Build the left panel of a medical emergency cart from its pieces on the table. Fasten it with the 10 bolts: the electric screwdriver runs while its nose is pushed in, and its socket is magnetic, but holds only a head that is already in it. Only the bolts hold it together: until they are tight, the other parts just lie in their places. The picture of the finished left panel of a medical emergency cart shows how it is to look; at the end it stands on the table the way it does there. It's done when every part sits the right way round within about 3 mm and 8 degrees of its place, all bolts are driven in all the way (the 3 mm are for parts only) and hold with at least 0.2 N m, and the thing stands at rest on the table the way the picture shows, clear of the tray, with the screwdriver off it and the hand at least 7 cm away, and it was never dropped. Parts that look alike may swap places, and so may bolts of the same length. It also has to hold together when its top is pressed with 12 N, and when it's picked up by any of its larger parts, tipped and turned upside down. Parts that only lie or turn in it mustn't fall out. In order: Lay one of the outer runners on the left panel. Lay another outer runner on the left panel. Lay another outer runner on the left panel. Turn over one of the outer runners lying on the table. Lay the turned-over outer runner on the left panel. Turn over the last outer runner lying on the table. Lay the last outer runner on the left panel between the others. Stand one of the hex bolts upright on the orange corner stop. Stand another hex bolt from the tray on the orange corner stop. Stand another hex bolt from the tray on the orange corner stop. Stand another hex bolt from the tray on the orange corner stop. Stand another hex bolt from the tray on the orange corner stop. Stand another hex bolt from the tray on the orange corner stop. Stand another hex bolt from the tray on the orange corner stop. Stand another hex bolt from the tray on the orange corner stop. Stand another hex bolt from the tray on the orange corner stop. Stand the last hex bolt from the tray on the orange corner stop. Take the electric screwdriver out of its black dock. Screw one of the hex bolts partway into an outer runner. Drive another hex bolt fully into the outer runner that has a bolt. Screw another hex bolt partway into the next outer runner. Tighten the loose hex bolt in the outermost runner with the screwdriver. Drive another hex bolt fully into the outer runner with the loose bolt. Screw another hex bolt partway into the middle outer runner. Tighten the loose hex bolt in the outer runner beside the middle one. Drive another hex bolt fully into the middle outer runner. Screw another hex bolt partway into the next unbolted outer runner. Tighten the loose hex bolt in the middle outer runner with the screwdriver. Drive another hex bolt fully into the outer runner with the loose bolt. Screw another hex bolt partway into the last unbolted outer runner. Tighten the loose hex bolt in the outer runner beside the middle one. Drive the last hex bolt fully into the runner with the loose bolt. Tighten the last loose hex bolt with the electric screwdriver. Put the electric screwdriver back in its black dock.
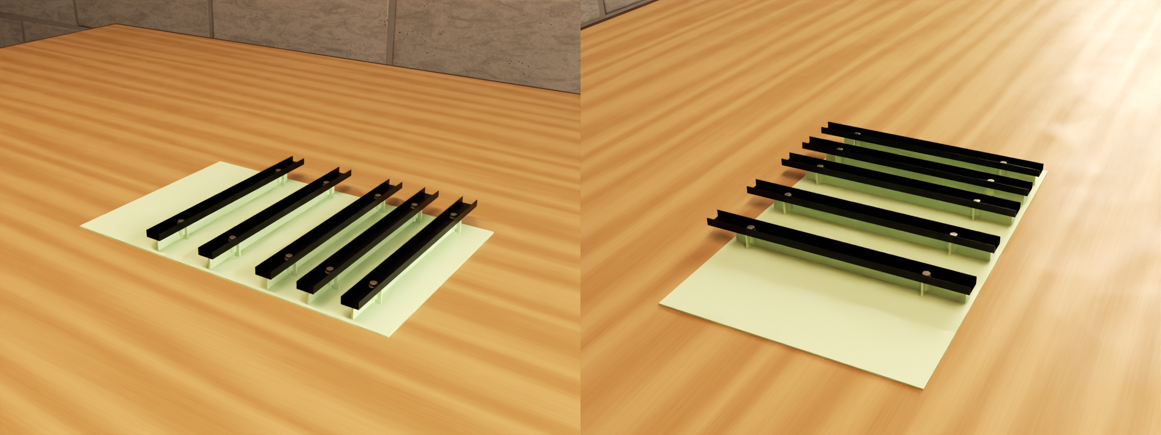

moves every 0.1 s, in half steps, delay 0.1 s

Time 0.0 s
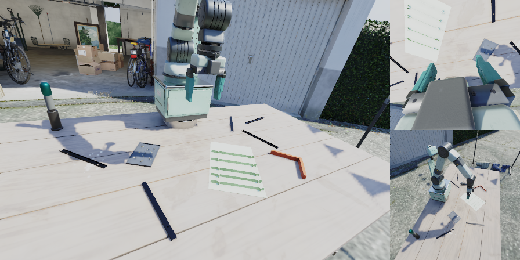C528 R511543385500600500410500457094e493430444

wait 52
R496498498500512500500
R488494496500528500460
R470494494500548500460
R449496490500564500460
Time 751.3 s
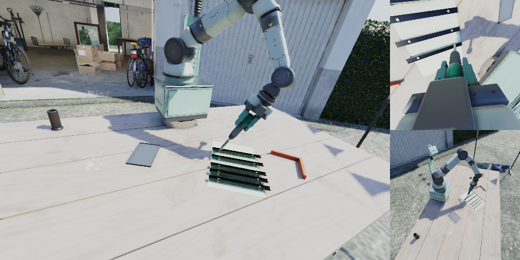C528 R555575407455589506412455514034e548460444

R503494499
R502494501
R502494501
hold
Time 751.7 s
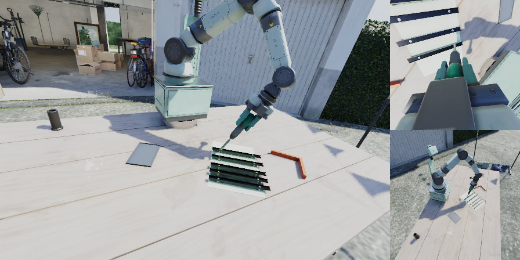C528 R555575407456590505411456514034e548459444

R500498500
hold
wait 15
R502490501
R504472500500500496500
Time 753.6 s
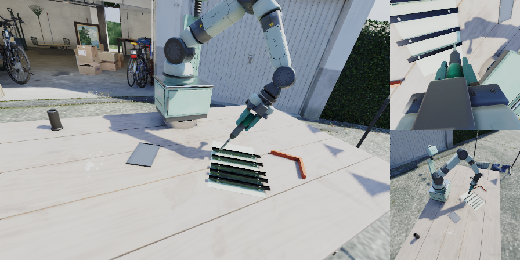C528 R555574407456590505411456514034e548459445

R510458498498500486500
R519454494496500471500
R531460491496500464500
R544472488496502467500
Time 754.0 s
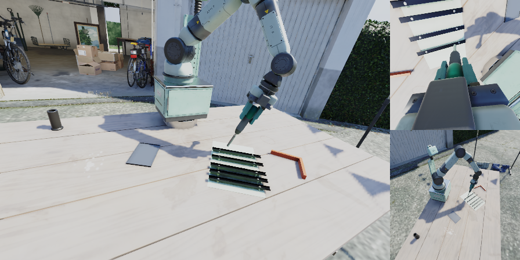C528 R558566406471596503406470514034e541451446

R553484488496500469500
R552494490496500471500
R546500494496500476500
R538508496497500483500
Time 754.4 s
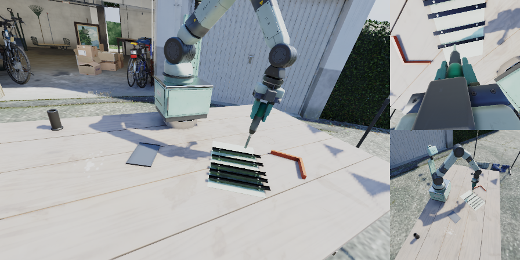C528 R570564403495600500401495515034e534446444

R528514498498500490500
R518516500
R509516500
R503514499
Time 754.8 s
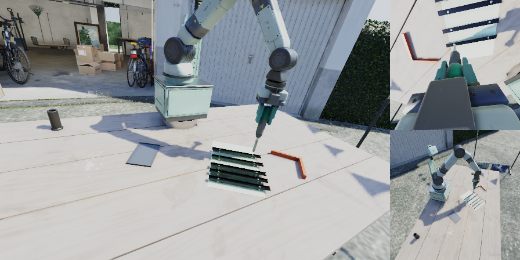C528 R575567403499600499401499515034e535448443

R500508500
R500504500501500498500
R500502500
R500500500
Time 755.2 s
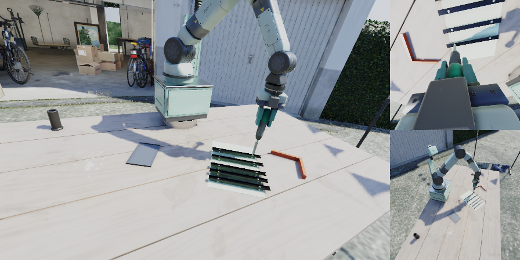C528 R575569403500600499401500515034e536449442

hold
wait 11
R500502500
R502506501499500502500
R502506501
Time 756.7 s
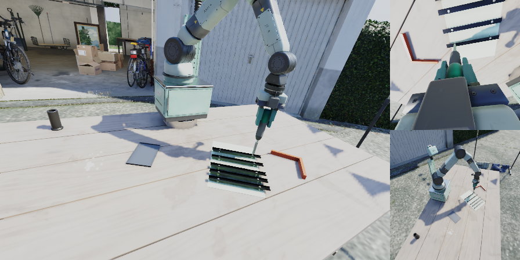C528 R575569403500600499401500515034e537450442

hold
hold
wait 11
R500500500
R500504500
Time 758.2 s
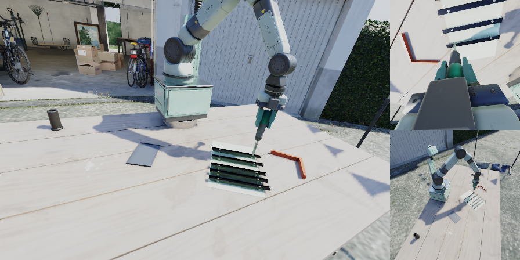C528 R575570403499600499401499515034e538450442

R500506500
R500504500
hold
hold
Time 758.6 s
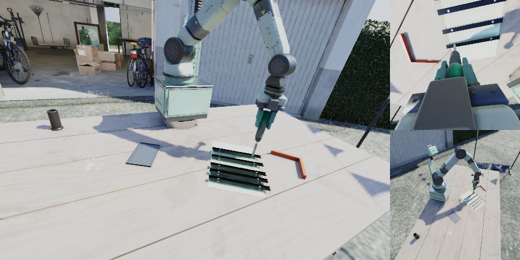C528 R575571403499600499401499515034e538451442

hold
hold
hold
hold
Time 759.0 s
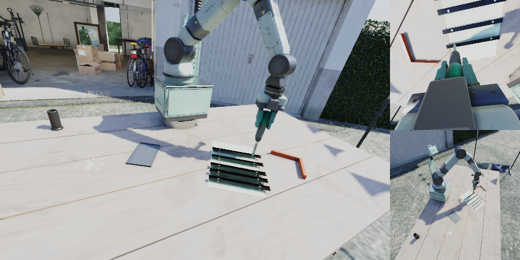C528 R575571403499600499401499515034e538451442

hold
hold
hold
R500504500
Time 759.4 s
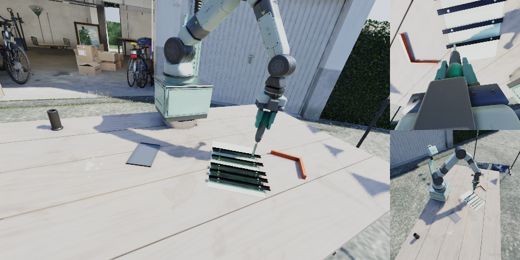C528 R575571403499600499401499515034e538451442

R499508502
R500508500
R500508500
R500508500
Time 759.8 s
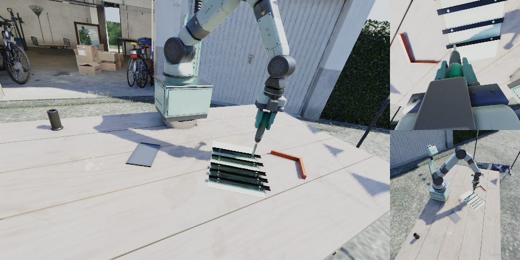C528 R575572403499600499401499515034e538451441

hold
hold
R498508499
hold
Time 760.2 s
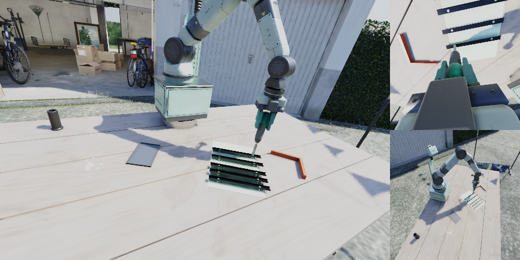C528 R575572403499600499401499515034e538452441

R500506500
hold
hold
R500508500
